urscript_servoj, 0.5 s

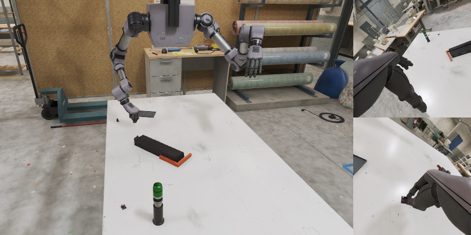R joints -45 22 114 53 -45 -65, 153 -274 47, 0 0 -100, 60 80 0, 0, tips 15 39 124, 21 51 126, 5 44 68, -12 41 61, -27 39 55. L joints 26 36 123 55 -103 0, 500 331 460, 0 0 -100, -87 50 0, 96, tips 15 12 123, 26 -105 124, 5 -106 125, -16 -106 122, -40 -102 103. Torso joints 605. Base. Camera 1671 -357 831, -87 21 -45, 23 97 2
servoj([-0.7854, 0.3812, 1.9874, 0.9223, -0.7865, -1.1349]) # right
rq_move(255) # right
set_thumb([0.015, 0.039, 0.124]) # right
set_index([0.021, 0.051, 0.126]) # right
set_middle([0.005, 0.044, 0.068]) # right
set_ring([-0.012, 0.041, 0.061]) # right
set_little([-0.027, 0.039, 0.055]) # right
servoj([0.4531, 0.6291, 2.1488, 0.9583, -1.7953, -0.0040]) # left
rq_move(0) # left
set_thumb([0.015, 0.012, 0.123]) # left
set_index([0.026, -0.105, 0.124]) # left
set_middle([0.005, -0.106, 0.125]) # left
set_ring([-0.016, -0.106, 0.122]) # left
set_little([-0.040, -0.102, 0.103]) # left
set_torso([0.605])
set_base([0.000, 0.000, 0.0000])

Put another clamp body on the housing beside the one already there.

servoj([-0.7798, 0.3970, 2.0517, 0.8547, -0.8066, -0.9945]) # right
set_thumb([0.016, 0.043, 0.123]) # right
set_index([0.021, 0.047, 0.124]) # right
set_middle([0.005, 0.044, 0.069]) # right
set_ring([-0.011, 0.041, 0.061]) # right
set_little([-0.027, 0.038, 0.056]) # right
servoj([0.4536, 0.6282, 2.1483, 0.9576, -1.7957, -0.0045]) # left
